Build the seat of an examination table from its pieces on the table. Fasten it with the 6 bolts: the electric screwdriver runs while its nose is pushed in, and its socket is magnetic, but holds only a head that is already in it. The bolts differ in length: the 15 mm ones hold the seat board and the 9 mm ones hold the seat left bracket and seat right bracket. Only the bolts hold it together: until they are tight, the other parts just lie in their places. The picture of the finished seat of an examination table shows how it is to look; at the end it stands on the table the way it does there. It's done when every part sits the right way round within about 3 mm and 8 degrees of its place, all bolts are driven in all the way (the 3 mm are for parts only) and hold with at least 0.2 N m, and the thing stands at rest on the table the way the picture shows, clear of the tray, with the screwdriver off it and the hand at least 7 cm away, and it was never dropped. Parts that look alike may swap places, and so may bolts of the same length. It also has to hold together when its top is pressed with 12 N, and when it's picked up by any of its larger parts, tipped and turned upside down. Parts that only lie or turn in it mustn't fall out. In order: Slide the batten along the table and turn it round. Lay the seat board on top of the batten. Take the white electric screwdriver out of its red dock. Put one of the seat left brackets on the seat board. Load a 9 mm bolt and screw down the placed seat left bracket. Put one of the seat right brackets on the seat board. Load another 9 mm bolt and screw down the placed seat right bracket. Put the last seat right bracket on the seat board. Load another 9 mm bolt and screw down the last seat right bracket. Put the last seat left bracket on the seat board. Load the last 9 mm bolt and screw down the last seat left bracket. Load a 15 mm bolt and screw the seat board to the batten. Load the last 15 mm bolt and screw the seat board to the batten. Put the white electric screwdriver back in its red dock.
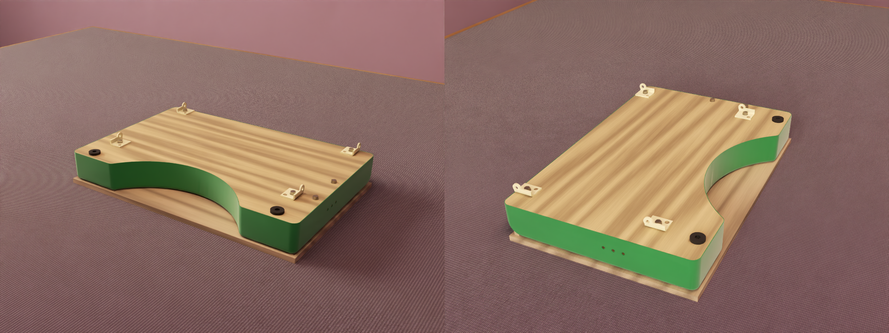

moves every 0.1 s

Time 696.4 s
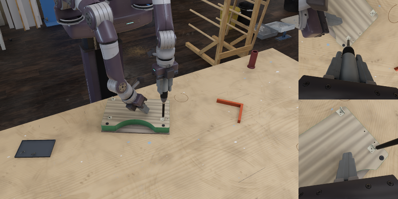C538 R496708493551582526576471442000e453595497 L515672483500600499589500546032e505565532

hold
hold
hold
hold
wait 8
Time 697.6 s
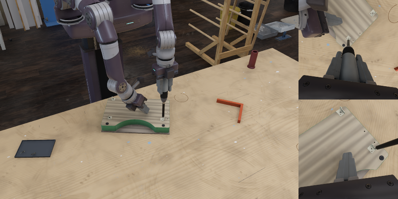C538 R496708493551582526576471442000e453595497 L515672483500600499589500546032e505565532

hold
hold
hold
hold
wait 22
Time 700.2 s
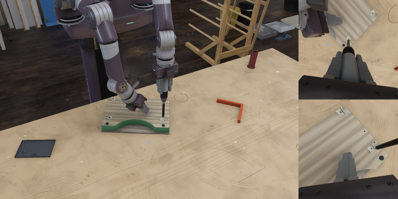C538 R496708493551582526576471442000e453595497 L515672483500600499589500546032e505565532

hold
hold
hold
hold
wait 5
